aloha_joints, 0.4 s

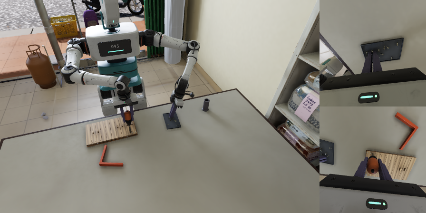R joints 87 7 -89 69 -93 90 -120, 518 -6 908, 0 0 -100, 3 -100 0, 38. L joints 73 64 -96 98 -86 63 115, 427 292 778, -3 -26 -96, 100 -10 0, 4. Torso joints 357. Base. Camera 1398 -36 1761, -73 18 -66, 26 97 -2
[1.269, 1.116, -1.674, 1.711, -1.507, 1.096, 2.008, 0.03, 1.524, 0.128, -1.547, 1.209, -1.620, 1.573, -2.096, 0.29, 0.357, 0.000, 0.000, 0.000]

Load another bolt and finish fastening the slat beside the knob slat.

[1.319, 1.053, -1.723, 1.777, -1.695, 1.183, 2.211, 0.06, 1.524, 0.128, -1.546, 1.210, -1.620, 1.574, -2.095, 0.22, 0.358, 0.000, 0.000, 0.000]
